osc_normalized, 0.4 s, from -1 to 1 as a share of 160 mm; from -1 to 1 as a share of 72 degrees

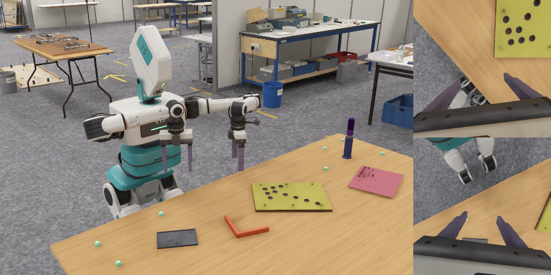R 402 -78 170, 0 0 -100, 57 82 0, 88. L 400 250 99, 0 0 -100, 87 -50 0, 128. Base. Camera 1672 -882 925, -74 56 -38, 61 79 -2

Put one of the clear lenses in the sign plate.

[0.083, -0.357, -0.284, 0.001, 0.005, -0.221, 0.59, 0.000, 0.000, 0.000, 0.000, 0.000, 0.000, -1.00, 0.000, 0.000, 0.000]
